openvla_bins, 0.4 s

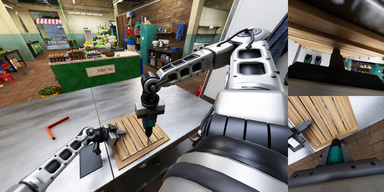R 23 129 444, 0 84 55, 97 -14 22, 32. L -117 218 576, 62 22 76, -64 -42 64, 0. Base. Head -47 33. Camera 1294, 0 -84 -54

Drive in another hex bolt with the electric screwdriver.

128 129 128 128 128 128 1 128 128 128 128 128 128 1 128 128 128 128 128
